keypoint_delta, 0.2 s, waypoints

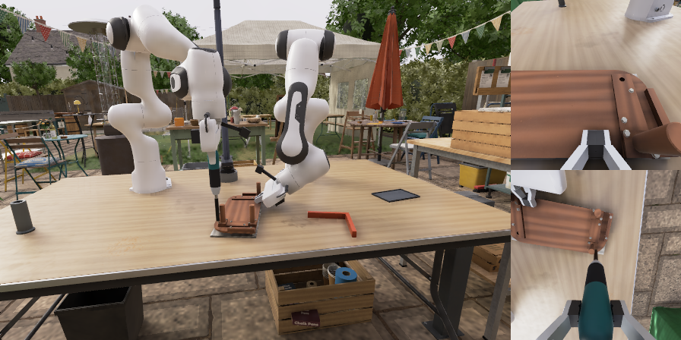R -123 149 733, 1 100 0, 7 0 -100, 31. L 0 346 916, -85 52 8, 10 1 99, 0. Camera 380, -1 25 97, 100 3 0

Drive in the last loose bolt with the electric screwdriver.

R502499501499500490498500509 L499505501502502506501502497
